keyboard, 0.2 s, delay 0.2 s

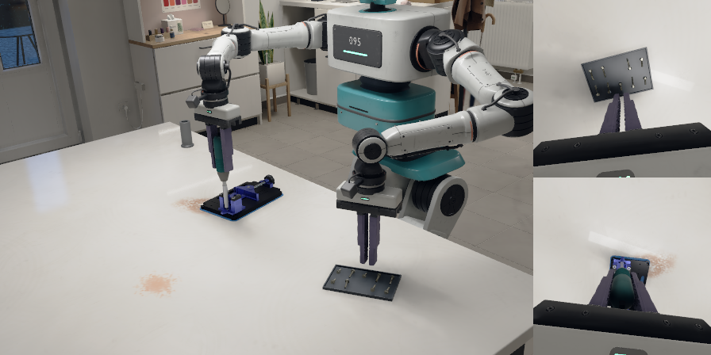R -151 552 1432, 1 100 0, -73 0 68, 35. L 181 664 1108, 0 100 0, -88 0 47, 9. Base. Camera 703, -2 38 92, 100 6 0

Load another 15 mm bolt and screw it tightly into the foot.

R> a1 r1 s1 x10 L> a1 f2 s2
